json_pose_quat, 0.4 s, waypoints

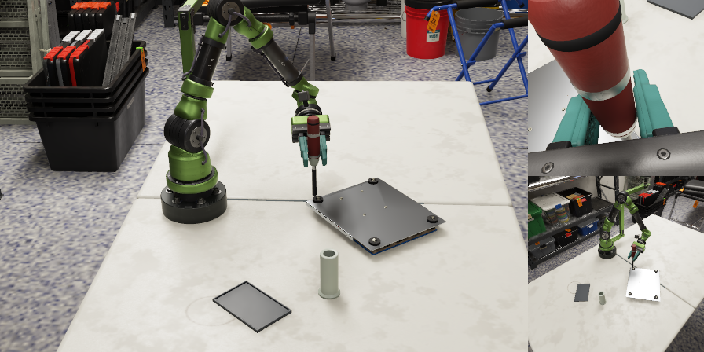R 315 -20 156, 16 -89 -44, -98 -18 0, 34. Camera 422 -1718 1019, -12 87 -47, 99 11 -4
{"arm": {"position": [0.315, -0.020, 0.156], "rotation": [0.340, 0.649, -0.545, 0.408], "gripper": 0.034}}

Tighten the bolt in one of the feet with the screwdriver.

{"arm": {"position": [0.324, -0.021, 0.152], "rotation": [0.340, 0.650, -0.544, 0.408], "gripper": 0.000}}
